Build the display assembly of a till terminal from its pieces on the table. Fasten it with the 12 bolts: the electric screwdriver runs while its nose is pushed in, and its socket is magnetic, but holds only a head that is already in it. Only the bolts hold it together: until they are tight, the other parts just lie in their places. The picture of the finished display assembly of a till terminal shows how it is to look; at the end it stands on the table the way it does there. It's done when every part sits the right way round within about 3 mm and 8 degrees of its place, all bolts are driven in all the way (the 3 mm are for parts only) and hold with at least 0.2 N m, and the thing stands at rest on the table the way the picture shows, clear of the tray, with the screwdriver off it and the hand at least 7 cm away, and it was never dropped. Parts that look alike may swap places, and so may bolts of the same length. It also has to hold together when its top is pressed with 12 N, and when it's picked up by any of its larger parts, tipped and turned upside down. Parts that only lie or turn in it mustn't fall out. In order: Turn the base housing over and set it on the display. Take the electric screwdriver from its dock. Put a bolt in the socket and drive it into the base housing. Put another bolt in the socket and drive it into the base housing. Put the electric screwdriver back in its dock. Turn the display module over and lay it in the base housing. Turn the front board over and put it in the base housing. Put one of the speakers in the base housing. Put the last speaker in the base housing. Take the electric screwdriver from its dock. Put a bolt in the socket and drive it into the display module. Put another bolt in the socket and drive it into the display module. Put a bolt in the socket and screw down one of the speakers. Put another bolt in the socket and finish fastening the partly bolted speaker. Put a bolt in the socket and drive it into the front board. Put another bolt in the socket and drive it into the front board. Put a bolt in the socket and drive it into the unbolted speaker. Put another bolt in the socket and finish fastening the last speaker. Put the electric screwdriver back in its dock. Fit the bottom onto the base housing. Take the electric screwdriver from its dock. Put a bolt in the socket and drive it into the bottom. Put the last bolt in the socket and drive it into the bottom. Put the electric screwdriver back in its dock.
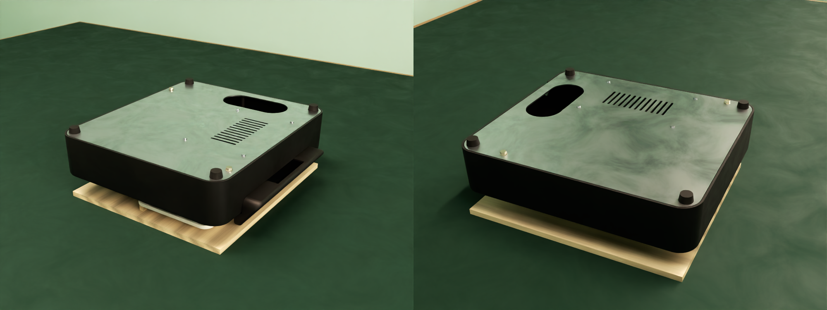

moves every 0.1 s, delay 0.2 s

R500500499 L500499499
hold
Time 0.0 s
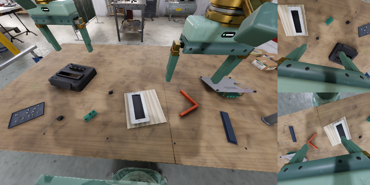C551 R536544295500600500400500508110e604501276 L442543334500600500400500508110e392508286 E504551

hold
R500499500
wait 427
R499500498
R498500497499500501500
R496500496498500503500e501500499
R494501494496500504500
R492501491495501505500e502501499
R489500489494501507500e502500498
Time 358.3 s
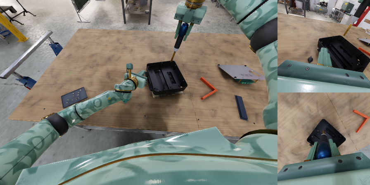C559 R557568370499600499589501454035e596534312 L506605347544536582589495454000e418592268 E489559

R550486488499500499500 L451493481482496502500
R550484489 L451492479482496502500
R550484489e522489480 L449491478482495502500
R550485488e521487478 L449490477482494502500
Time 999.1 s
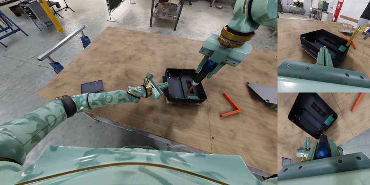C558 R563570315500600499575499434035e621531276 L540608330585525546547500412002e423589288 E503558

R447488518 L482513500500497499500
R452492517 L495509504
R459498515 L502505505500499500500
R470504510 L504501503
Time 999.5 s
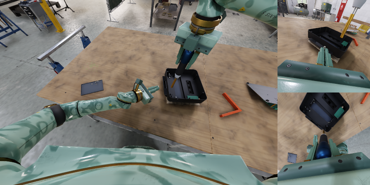C558 R542565323500600499575499434035e605525291 L529613328583524550551500414002e414593280 E503558

R481510506 L503500501
R491511503
R498508501
R501503500500499501500 L500499500
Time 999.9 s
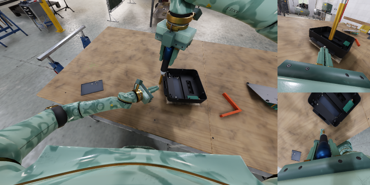C558 R528566328500600499575499434035e593525298 L530614330583524551552500415002e416594280 E503558

hold
hold
hold
hold
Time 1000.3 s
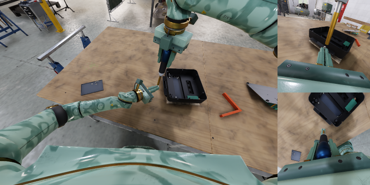C558 R528569328499600499576500435035e592527298 L530614330583524551552500415002e416594280 E503558

hold
R500499500
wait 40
R501501500
R502503501
R503505502
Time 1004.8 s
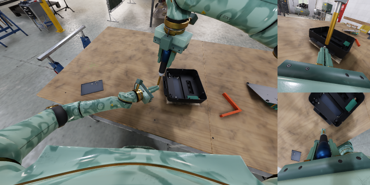C558 R528569329499600499576500434035e592527298 L530614330583524551552500415002e416594280 E503558

R503505502
R502504502
R502503502
hold
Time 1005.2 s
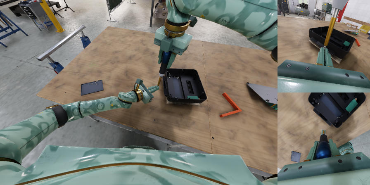C558 R529572329499600499576500434035e593529298 L530614330583524551552500415002e416594280 E503558

hold
R500499499
hold
hold
L500499499
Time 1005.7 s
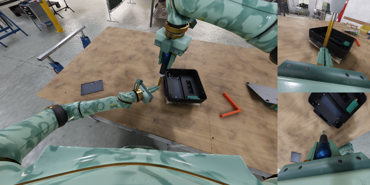C558 R530573330499600499576500434035e593530298 L530614330583524551552500415002e416594280 E503558

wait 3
R499499498
R499499497500504500500
R499500498500516500500
R500500500500528500500
R500500500500534500500
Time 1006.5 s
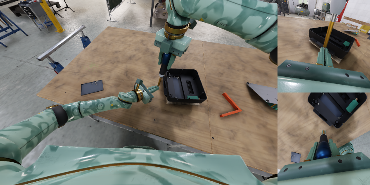C558 R529573330499600499574500433035e593530298 L530614330583524551552500415002e416594280 E503558

R500500499500535500500
R500500499500535500500
R499498499500535500500
R500499499500535500500
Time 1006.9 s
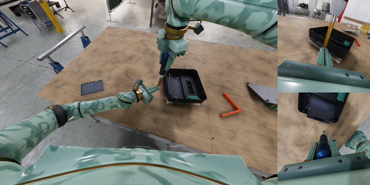C558 R529574330499600499537500407035e594525297 L530614330583524551552500415002e416594280 E503558

R500499499500535500500
R500499499500535500500
R501499499500534500500
R500499499500534500500
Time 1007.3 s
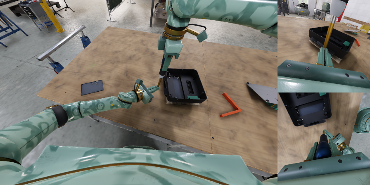C558 R529574330499600500485499401035e594520296 L530614330583524551552500415001e416594280 E503558

R501499500500535500500
R499499500500535499500
R499499500500532499500
R500499500500519500500
